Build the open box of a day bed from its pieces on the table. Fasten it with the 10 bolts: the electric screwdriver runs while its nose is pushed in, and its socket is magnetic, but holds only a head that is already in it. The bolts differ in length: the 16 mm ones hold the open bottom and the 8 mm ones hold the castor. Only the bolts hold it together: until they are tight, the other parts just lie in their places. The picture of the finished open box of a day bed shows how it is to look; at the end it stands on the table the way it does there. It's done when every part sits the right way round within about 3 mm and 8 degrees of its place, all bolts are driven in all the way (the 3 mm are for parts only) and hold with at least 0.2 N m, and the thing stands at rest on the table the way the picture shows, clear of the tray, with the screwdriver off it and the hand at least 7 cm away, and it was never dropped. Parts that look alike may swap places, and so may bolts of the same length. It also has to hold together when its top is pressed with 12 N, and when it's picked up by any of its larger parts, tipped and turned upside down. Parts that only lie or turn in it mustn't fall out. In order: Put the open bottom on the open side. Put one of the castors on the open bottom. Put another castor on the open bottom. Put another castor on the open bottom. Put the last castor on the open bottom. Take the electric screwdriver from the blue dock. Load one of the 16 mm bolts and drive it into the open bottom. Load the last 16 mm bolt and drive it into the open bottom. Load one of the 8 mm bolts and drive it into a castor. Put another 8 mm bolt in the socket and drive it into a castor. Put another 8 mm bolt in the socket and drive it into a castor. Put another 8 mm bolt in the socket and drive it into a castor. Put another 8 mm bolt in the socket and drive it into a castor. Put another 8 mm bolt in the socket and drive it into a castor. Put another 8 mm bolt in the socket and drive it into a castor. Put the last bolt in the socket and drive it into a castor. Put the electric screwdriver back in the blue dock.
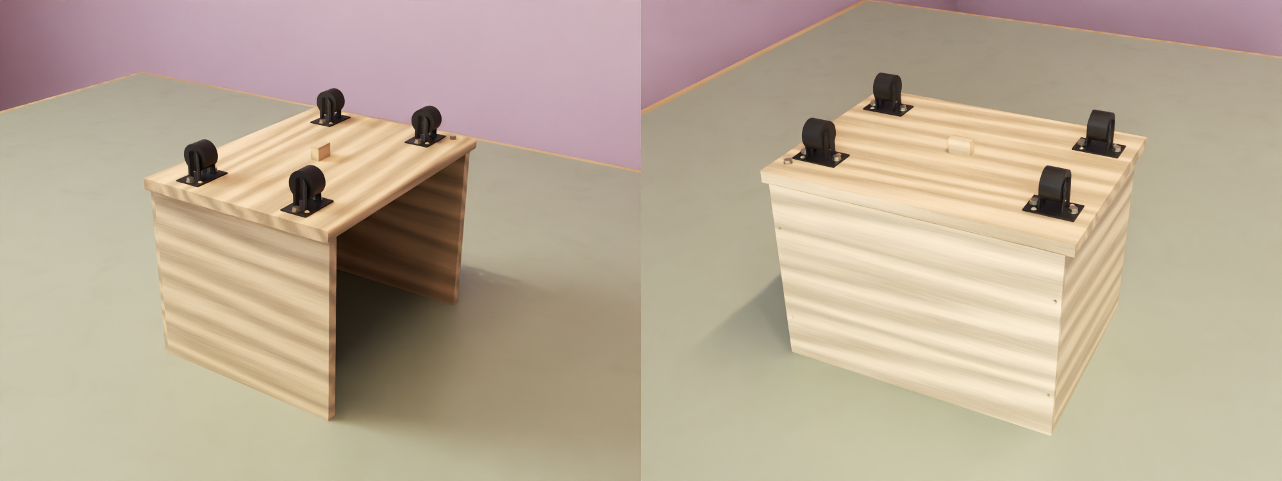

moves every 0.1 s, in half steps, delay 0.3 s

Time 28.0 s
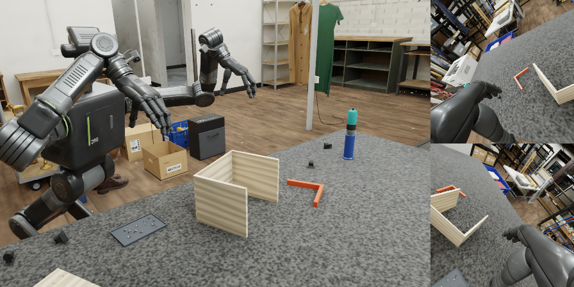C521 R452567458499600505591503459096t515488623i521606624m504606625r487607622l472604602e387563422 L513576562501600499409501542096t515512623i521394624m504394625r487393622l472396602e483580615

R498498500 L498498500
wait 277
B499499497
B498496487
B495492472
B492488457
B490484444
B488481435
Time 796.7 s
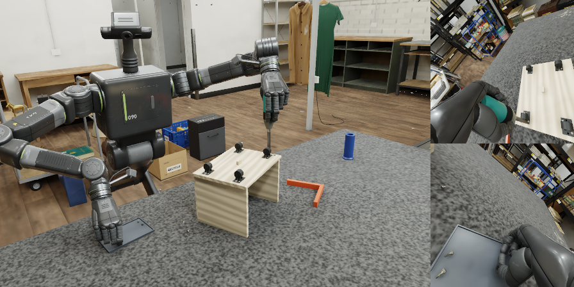C521 R420652449506600499545496411000t518539607i519553608m506543574r490540566l479539560e333583479 L542583506501600499491501600029t520480624i524436625m505437625r490457556l478458551e538548598

Rt500502498i500496498m500500497r500500497l500500497
Li498512496
Rt501503498i501496498m500500497r500500497l501500497 Lt492474492
Rm500500497r500500497l501501498e492528510 Lt491474492
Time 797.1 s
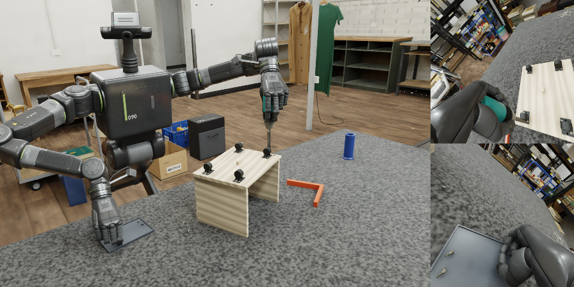C521 R420652449506600499545496411000t517540607i519552609m506543574r490540566l479539559e333583479 L542583505501600499491501600028t521480624i524437625m505437625r490457556l478458551e538548598

Rm500500497l500501498
Rm500500497r500501497l500501498 L500508502t491474492
Rm500500497 Li498511497
Rm500501498 Lt491473493
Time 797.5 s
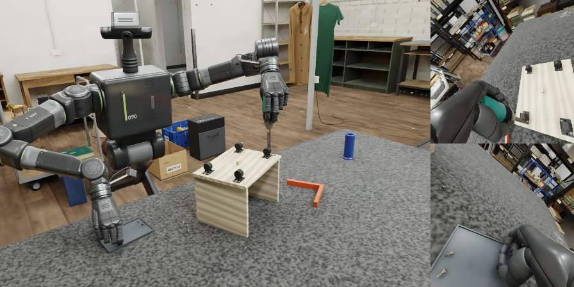C521 R420652449506600499545497411000t518539606i520552608m506543570r490540562l479540556e333584480 L542583505500600500491501600028t520480624i524438625m505437625r490456556l478458551e538548598

Lt491473492
Lt490473492
R500494500 Lm501510495
R500488500 Lt490473492
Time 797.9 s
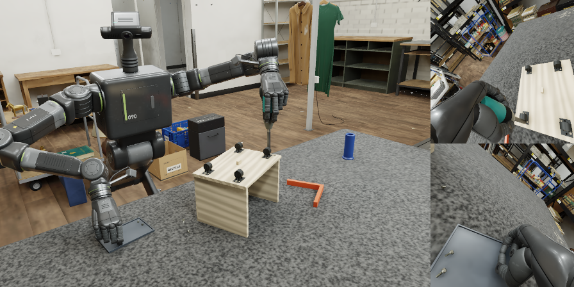C521 R420652449506600499545497411000t518539606i520552608m506544567r490541560l479541554e333586481 L541583505500600499491501600028t519480624i524438625m505436625r490456556l478458551e538548598

R500480502
R500478502498498500500 Lt490473492m500510496
R500484502
R500492502
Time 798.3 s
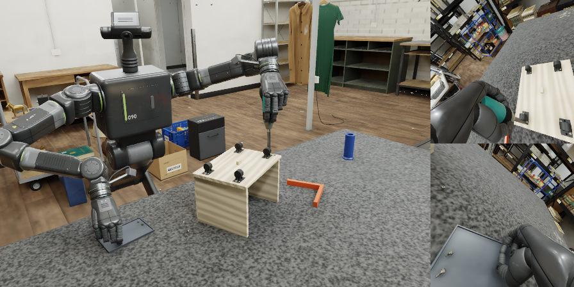C521 R420651449506600499545497411000t518539606i520552608m506544566r490541560l479541554e332586481 L541583505500600499491501600028t518480624i524438625m507436625r490456556l478458551e538548598

hold
Lt490473492i498510497
hold
hold
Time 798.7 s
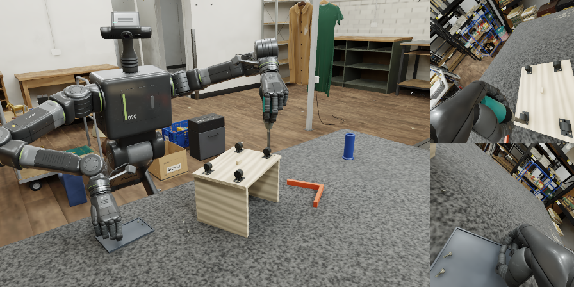C521 R420649449505600498546496411000t518539606i520552608m506544566r490541560l479541554e332585481 L541583505500600499491501600028t517480624i524438625m507436625r490456556l478458551e538548598

hold
hold
Lt490473492
hold
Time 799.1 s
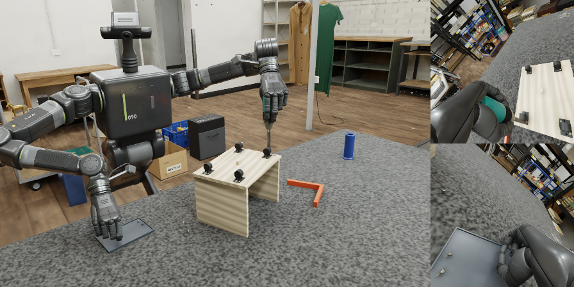C521 R420649449505600498546496411000t518539606i520552608m506544566r490541560l479541554e332585481 L541583505500600499491501600029t517480624i524438625m507436625r490456556l478458551e538548598

hold
L505504503
L503498505
L504490507
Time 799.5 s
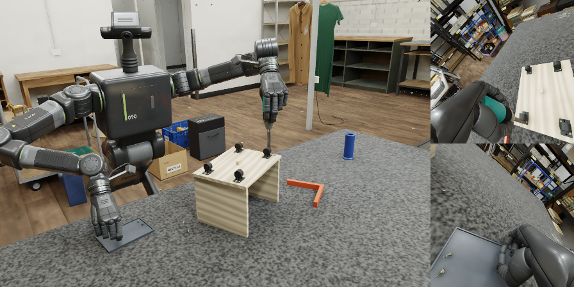C521 R420649449505600498546496411000t518539606i520552608m506544566r490541560l479541554e332585481 L541583505500600499491501600029t516480624i524438625m507436625r490456556l478458551e538548598

L506488509
L508488506
L506488507i498510496
hold
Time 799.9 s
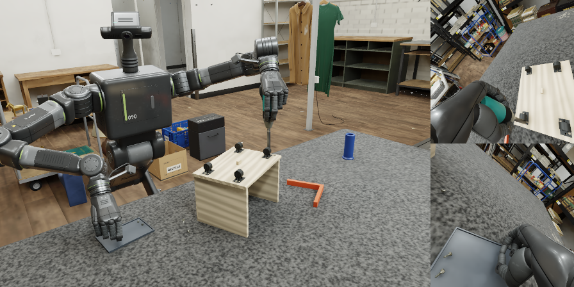C521 R420649449505600498546496411000t518539606i520552608m506544566r490541560l479541554e332585481 L541582506500600500492500600029t516480624i524438626m507435625r489456556l478458551e538548598

Lt491474492m500512495
hold
hold
hold
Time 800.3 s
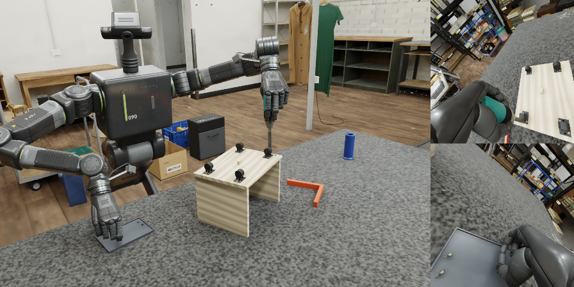C521 R420649449505600498546496411000t518539606i520552608m506544566r490541560l479541554e332585481 L542582506500600500491500600029t515480624i524437625m507434625r489456557l478458551e538548599

Lt495475493
hold
Lt496475493
Lm498513495
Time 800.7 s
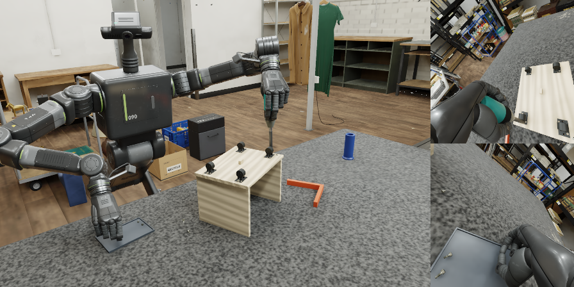C521 R420649449505600498546496411000t518539606i520552608m506544566r490541560l479541554e332585481 L542582506500600499491501600029t512479624i525438625m508434625r489456557l478458551e538548599

Lt499474493i498509497
hold
Lt500474493m499514495
hold
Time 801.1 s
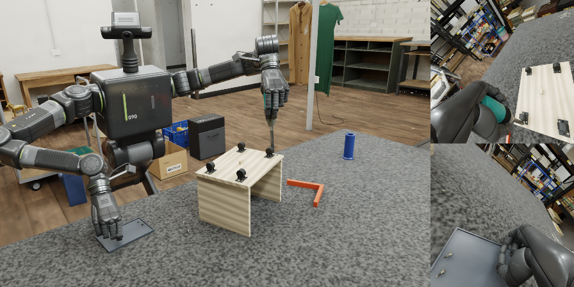C521 R420649449505600498546496411000t518539606i520552608m506544566r490541560l479541554e332585481 L542581506501600499491501600029t511480624i524439625m507434625r489456556l478458551e538548599

Lt501474493
Lm499514494
Lt501474493
Lt501474493
hold
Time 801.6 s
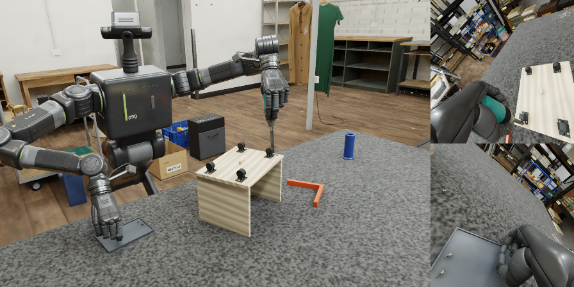C521 R420649449505600498546496411000t518539606i520552608m506544566r490541560l479541554e332585481 L542581506501600500492501600029t511480624i524439625m507434626r489456556l478458551e538548599

Lt502474493
hold
hold
hold
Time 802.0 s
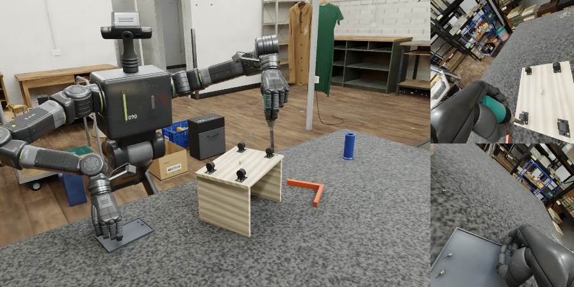C521 R420649449505600498546496411000t518539606i520552608m506544566r490541560l479541554e332585481 L542581506501600500492501600029t512480624i524439625m506434625r490456556l478458551e538548599

Lt502474493
hold
hold
Lt502474493
hold
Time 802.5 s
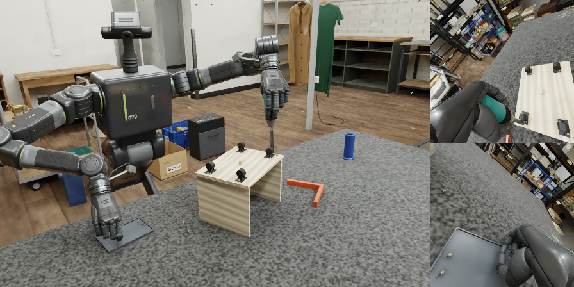C521 R420649449505600498546496411000t518539606i520552608m506544566r490541560l479541554e332585481 L542581506501600500492501600029t513480624i524438625m506434625r490456556l478458551e538548599

Li497510497
Lt503474493
hold
hold
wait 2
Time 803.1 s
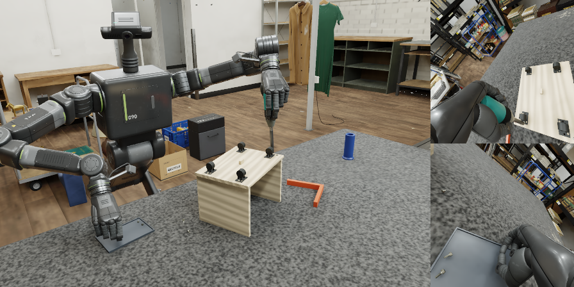C521 R420649449505600498546496411000t518539606i520552608m506544566r490541560l479541554e332585481 L542581506501600500492501600029t514480624i523438625m506434625r490457556l478458551e538548599

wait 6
Lt503474493
hold
hold
hold
hold
hold
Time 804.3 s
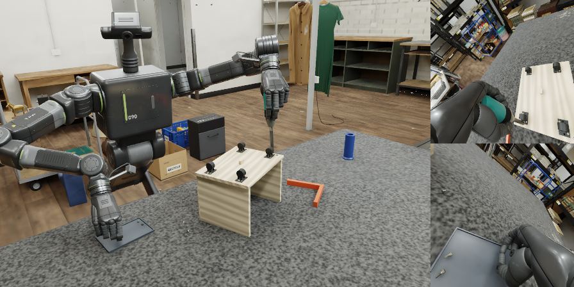C521 R420649449505600498546496411000t518539606i520552608m506544566r490541560l479541554e332585481 L542581506501600500492501600029t514480624i523438625m506434625r490457556l478458551e538548599

hold
Lm500514494
hold
hold
Lm499514494
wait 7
Lt503474493
hold
hold
hold
hold
hold
hold
Rt500503499
hold
Ri500496497
hold
hold
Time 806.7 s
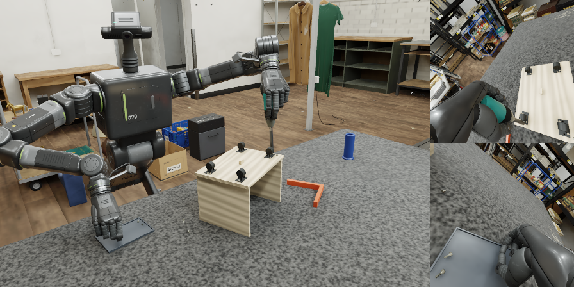C521 R420649449505600498546496411000t518539607i520552608m506544566r490541560l479541554e332585481 L542581506501600500492501600029t515480624i523438626m507434625r490457556l478458551e538548599

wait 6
Li499510497
R500496502 L500492502
R500488502503504497500 L498476502
R503476503509508496500 L496454501500502500500m499515493
R510464506520522489500 L474440492500512500500
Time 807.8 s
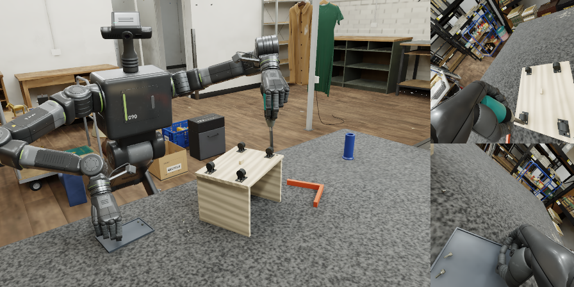C521 R420649449505600498546496411000t518539607i519552608m506544566r490541560l479541554e332585481 L542581506501600500492501600029t515480624i524438626m507434625r490457556l478458551e538548599

R518460508533534482500 L449440483500522500500
R525462511544546478500 L431452475500530500500
R525466511548552477500 L431468475500530500500
R528466514550554478500 L431480477498528500500
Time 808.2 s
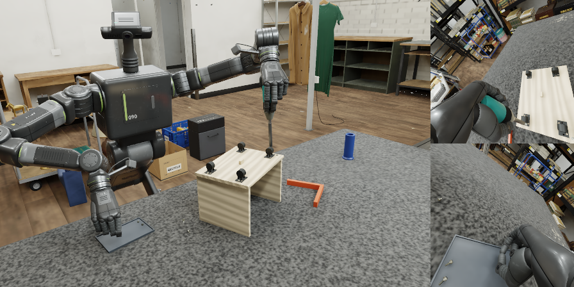C521 R422644451510599506537502407000t518539607i519552608m506544566r490541560l479541554e332584480 L540573505501600499496501600029t515480624i524438626m507435625r490457556l478458551e537545597

R526466515550554478500 L434484478498528500500
R526466517551554480500 L432482481498528500500
R524466515551556482500 L432480482500528500500
R526468515552556484500 L432480481500528500500e479490464
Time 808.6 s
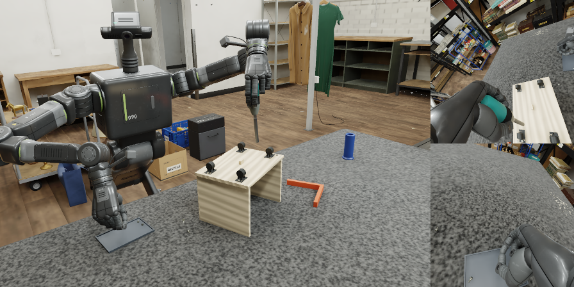C521 R428638454531590530507529405000t518539607i519552608m506544566r490541560l479541554e336583478 L528568499501600499515501599028t516480624i524438626m507435625r490457556l478458551e534543590

R528468516552556486500 L434480480500528500500
R529470520553554488500 L434480478498528502500
R528472522555554490500 L434486478498528502500
R527470520556552492500 L435484476498528500500
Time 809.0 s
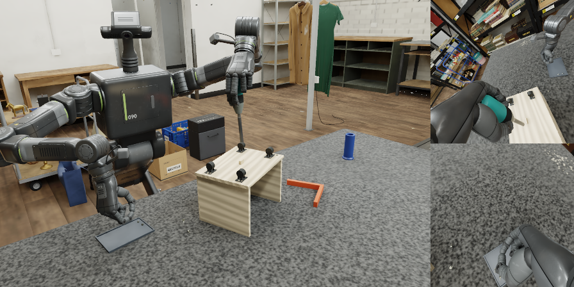C521 R434631458555572542480560423000t518539607i519552608m506544566r490541560l479541554e339583477 L516565494500600499534501594028t516480624i524438626m507435625r490457556l478458551e531542583

R527468520556552493500 L433482476500528500500
R528468522557550497500 L434482478500528500500e463488453
R528468522557548497500e519506492 L434484478498528500500
R530468522559546499500 L434482478498528500500e457490454
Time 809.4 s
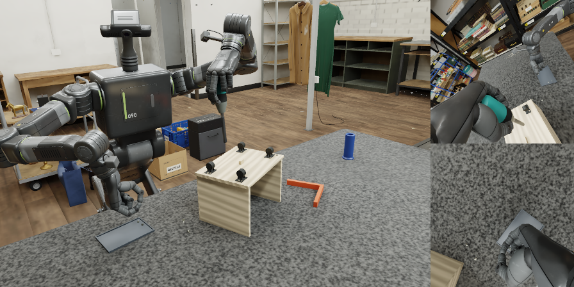C521 R441625462574553541463584460000t518539607i519552608m506544566r490541560l479541554e343584476 L504563488499600498551502586028t516480624i524438626m507435625r490457556l478458551e526541575

R530474522562546500500 L434486478500528500500
R533464517560544503500 L435476478498528500500
R530470522562542504500 L432484482498528500500
R532470524563538506500 L434486482498528500500t501474493
